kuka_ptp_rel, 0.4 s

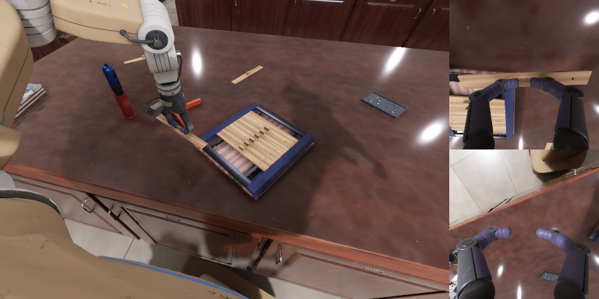R joints 137 39 -128 91 -83 33 52, 414 -367 237, 0 0 -100, 17 99 0, 39, tips 0 -28 130, 0 27 131. L joints 115 42 -129 89 -66 18 33, 432 377 81, -1 -1 -100, 21 98 -1, 13, tips 0 16 129, 0 -14 130. Torso joints 428. Base. Head 28 50. Camera 97 36 532, 56 30 -77, 47 -88 0

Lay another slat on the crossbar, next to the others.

R: PTP_REL {A1 -0.06, A2 0.04, A3 0.01, A4 0.06, A5 0.06, A6 -0.06, A7 0.05}
R: GRIP(38.7)
L: PTP_REL {A1 -1.10, A2 -3.96, A3 1.38, A4 0.10, A5 0.82, A6 0.27, A7 -27.18}
L: GRIP(0.0)
